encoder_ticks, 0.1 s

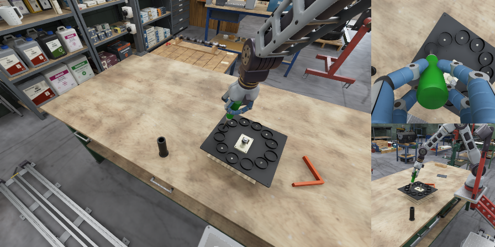R joints -31 25 113 -3 27 94, 734 289 270, 24 12 -96, 49 -87 1, 11, tips 21 -14 144, 18 14 144, -18 4 141, -18 -6 142. Torso joints 475. Base. Head 30 48. Camera 247 229 684, 58 33 -74, 50 -87 0
1692,2331,3331,2013,2353,3120,11,21,-14,144,18,14,144,-18,4,141,-18,-6,142,475,0,0,2048,2386,2594

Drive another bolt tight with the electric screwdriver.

1692,2362,3262,2021,2436,3111,0,18,12,129,18,-26,118,-18,-25,120,-18,25,119,475,0,0,2048,2386,2594
